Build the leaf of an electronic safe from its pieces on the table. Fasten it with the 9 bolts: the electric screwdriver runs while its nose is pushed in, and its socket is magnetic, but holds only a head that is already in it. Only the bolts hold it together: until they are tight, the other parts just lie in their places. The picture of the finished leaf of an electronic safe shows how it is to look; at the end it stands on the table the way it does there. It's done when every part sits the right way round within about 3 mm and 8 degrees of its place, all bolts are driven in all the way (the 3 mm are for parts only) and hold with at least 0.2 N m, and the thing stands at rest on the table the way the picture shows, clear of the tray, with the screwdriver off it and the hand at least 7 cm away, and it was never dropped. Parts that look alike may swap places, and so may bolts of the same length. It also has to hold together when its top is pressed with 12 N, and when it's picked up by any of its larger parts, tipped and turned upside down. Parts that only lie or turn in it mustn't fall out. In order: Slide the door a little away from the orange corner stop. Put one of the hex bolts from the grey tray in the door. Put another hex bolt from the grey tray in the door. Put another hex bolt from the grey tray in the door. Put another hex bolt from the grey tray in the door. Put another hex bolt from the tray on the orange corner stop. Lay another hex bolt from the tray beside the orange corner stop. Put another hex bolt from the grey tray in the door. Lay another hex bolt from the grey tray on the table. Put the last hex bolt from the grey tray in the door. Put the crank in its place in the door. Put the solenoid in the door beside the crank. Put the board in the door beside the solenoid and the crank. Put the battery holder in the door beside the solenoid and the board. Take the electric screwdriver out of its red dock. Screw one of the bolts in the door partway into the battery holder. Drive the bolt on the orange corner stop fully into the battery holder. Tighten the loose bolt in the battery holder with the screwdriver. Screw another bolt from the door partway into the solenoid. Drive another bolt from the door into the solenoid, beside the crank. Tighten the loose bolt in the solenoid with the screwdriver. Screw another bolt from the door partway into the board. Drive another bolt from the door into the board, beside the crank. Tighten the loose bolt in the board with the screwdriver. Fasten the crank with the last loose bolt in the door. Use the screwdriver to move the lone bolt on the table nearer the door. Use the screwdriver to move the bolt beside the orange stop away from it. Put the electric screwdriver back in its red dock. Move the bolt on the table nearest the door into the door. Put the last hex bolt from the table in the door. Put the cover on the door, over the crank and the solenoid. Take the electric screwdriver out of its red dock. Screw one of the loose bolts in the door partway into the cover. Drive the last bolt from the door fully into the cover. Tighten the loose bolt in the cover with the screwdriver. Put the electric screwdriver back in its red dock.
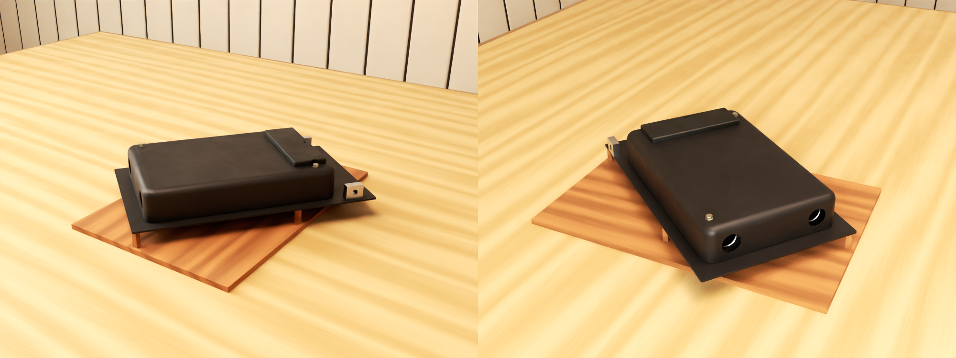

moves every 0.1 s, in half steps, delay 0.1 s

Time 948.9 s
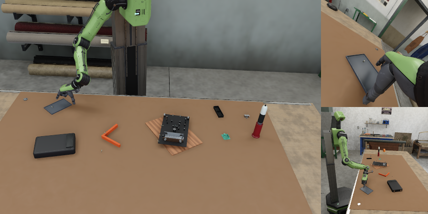C537 R356791641484599502403484518069t515490623i515603625m506544574r490540566e377719703

R511466484485490503500t500516498i500488501
R523450480479486501500t500512494i500489496
R536440482476484499500t500511487i500490488
R545436485475482497500t501510486i501488483
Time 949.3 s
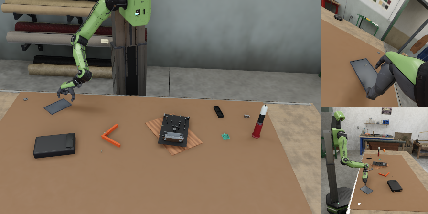C537 R359783637483598490402485512043t515508620i515588623m506544574r490540566e373717706

R551434491476480496500t501511489i501490487
R556436498477480494500t501512494i501490494
R558440505478480492500t501515498i501490499
R554450510483482492500t501510499i501488500
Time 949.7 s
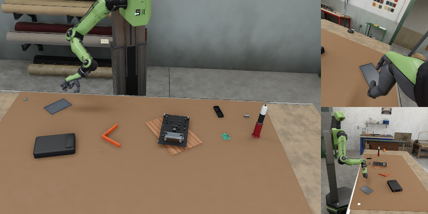C537 R370769635490595471401489501021t517523607i516573608m506544574r490540566e365710710

R545460511488484493500i502489500
R529476508494490494500i501494500
Rt500503500i500496500
R504500500t499496500i500497499m500500499r500500499
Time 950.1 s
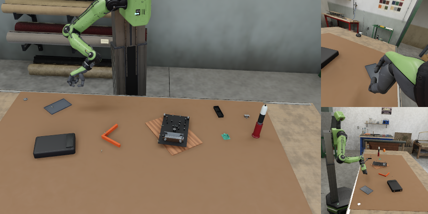C537 R378762637497593463401493492007t518531606i518561608m506544574r490540566e360705712

Rt500499499i501495498m500500497r500500497
R500500500500500500500t500503498i501494497m500500497
Rm500500497r500500497
R502500499t501504499m500500497r500500497 B500500504
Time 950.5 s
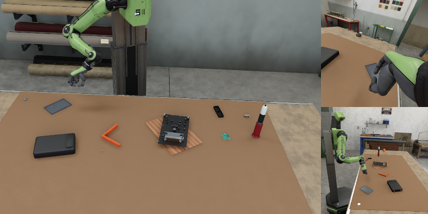C537 R378762637497593463401493492001t517533605i519555606m506543571r490540563e360705712

R508498495502498499500t500501501i499505502m500500502r500500503 B500500512
R517496486501496497500t500500502m500500502 B500500523
R527494479502492496500m500500502 B500500532
R531494477502490496500m500500502 B500500541
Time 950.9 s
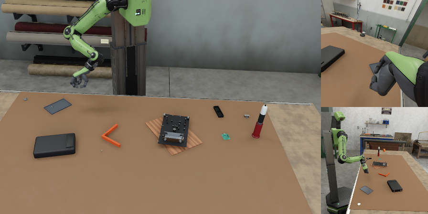C537 R386761632500593463401495486002t518534606i518559607m506543572r490540566e362706709

R530496480502490496500 B500500549
R530494484503492496500m500500502 B500500556
R529494486503492496500 B500500562
R528496488501492497500 B500500569
